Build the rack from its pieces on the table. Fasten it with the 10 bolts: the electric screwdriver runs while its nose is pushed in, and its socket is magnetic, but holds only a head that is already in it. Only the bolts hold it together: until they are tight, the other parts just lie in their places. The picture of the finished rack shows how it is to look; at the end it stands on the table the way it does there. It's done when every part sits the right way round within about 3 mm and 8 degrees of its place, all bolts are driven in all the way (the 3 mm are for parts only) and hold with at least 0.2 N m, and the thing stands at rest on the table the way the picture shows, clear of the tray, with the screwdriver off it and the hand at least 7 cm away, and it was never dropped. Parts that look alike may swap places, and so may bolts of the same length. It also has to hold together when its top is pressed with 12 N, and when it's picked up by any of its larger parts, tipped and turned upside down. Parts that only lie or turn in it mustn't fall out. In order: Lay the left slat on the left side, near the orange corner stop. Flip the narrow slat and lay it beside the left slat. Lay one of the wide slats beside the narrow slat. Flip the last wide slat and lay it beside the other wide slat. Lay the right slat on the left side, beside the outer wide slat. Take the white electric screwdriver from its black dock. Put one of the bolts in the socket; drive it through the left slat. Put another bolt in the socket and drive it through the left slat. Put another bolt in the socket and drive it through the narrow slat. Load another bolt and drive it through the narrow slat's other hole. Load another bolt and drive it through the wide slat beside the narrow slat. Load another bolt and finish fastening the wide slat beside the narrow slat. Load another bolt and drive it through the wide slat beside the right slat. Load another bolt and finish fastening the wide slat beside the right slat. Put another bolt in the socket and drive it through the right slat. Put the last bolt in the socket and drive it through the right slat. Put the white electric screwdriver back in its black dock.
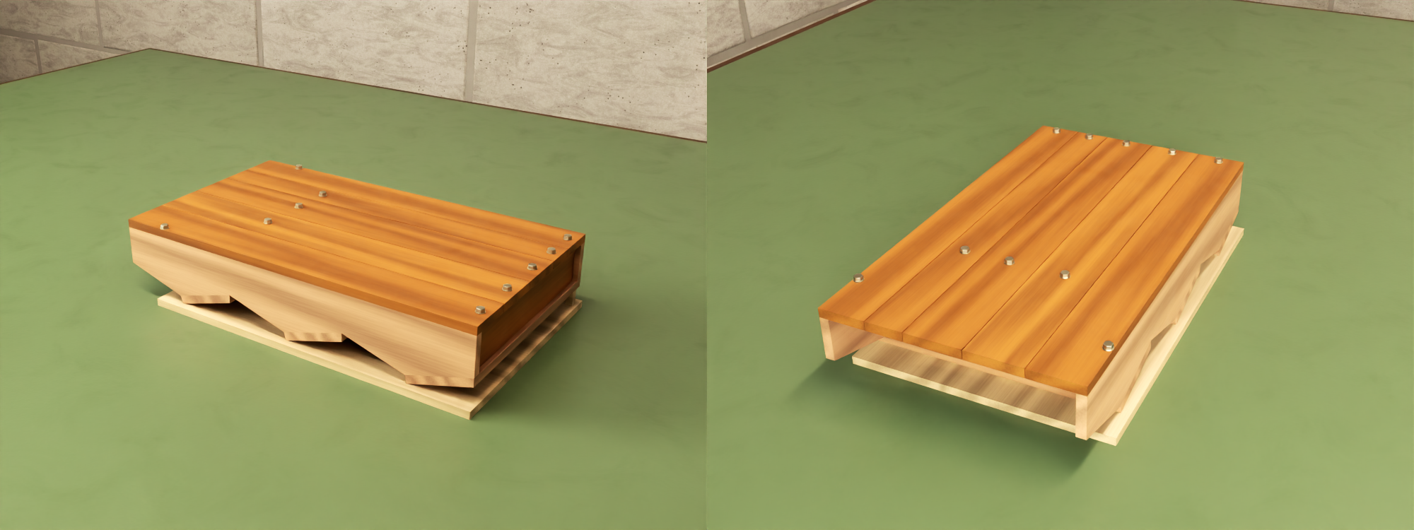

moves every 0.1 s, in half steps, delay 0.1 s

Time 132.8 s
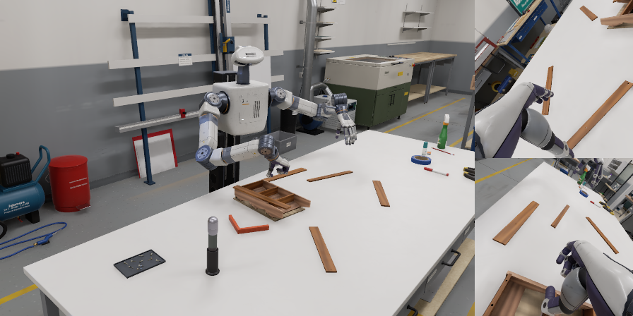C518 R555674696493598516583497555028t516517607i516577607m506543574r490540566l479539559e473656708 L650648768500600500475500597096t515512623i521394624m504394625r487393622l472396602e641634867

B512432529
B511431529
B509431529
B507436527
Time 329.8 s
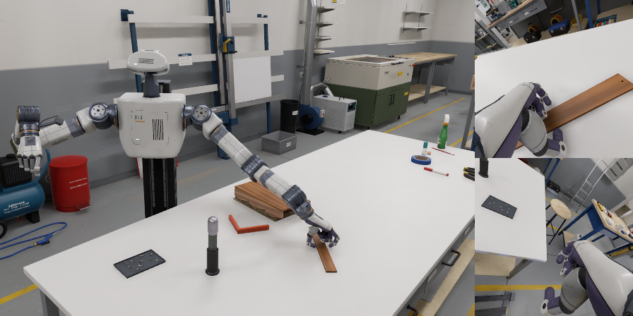C518 R327634595500600500535500406031t516516607i516579608m506544574r490540566l479539560e280633672 L585698577503598483400504500030t516484607i516421607m506456574r490460566l479461560e527651663

L500512500
L500500500
Lt500501500
hold
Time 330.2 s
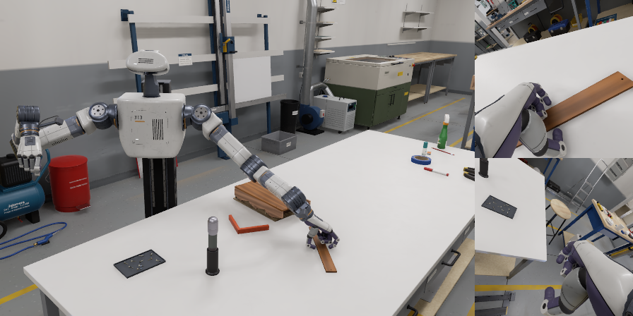C518 R326634595500600500535500406031t516516607i516579608m506544574r490540566l479539560e280633672 L585699577504598483400504501030t516484607i516421607m506456574r490460566l479461560e526651663

hold
Lt500501500
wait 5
Lt500497499i500504500
Lt500497500i500503500r500500499
Lt501492499i501508498m500500498r500500497l500500498
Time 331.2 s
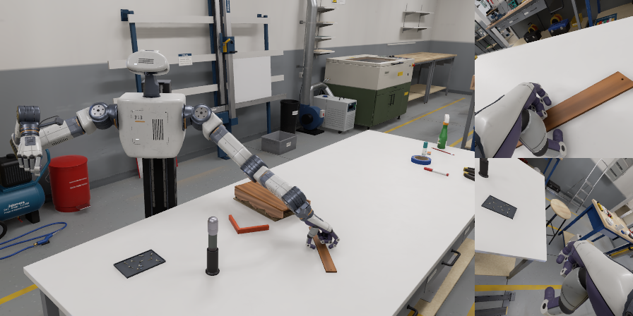C518 R327634595500600500535500406031t516516607i516579608m506544574r490540566l479539560e280633672 L585699577503598483400504500030t516484607i516422607m506456574r490460566l479461560e526651663

Lt501486497i502513496m500500497
L500502500t501486496i502513496m500500497r500500497l501500497
Lt501486496i502512496m500500497r500500497
L500506500t501485495i502514495m500500497r500500497l500500498
